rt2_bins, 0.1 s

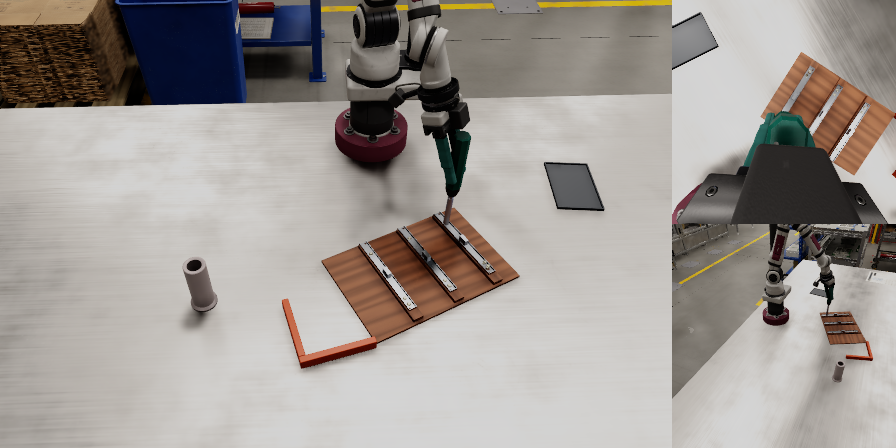R 301 127 914, 19 28 -94, 80 -60 -2, 27. Camera 1082 -115 1591, -70 2 -72, 3 100 0

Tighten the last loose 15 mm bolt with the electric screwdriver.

0 130 129 128 126 132 128 255
